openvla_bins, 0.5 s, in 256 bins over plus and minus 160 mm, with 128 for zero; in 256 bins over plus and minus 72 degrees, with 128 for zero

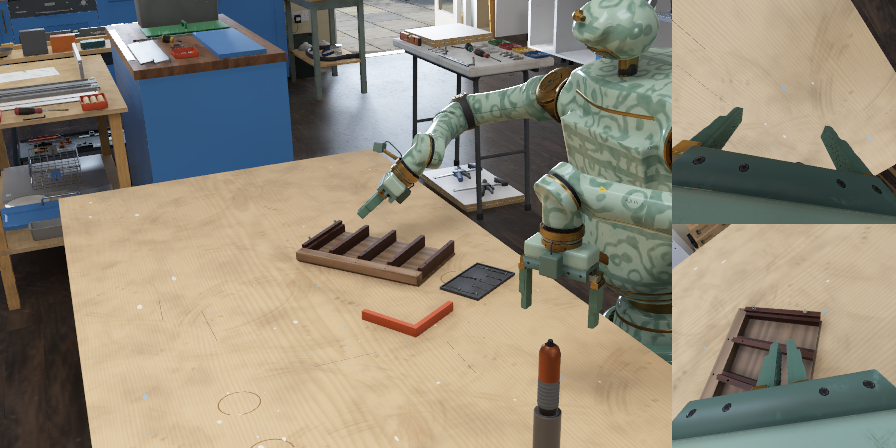R 66 -30 2058, -69 66 30, 14 -29 95, 10. L 369 142 1442, 6 93 37, 76 20 -62, 110. Base. Camera 1598, -6 -92 -38

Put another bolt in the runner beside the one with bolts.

199 150 74 104 156 90 23 128 128 128 128 128 128 255 128 128 128
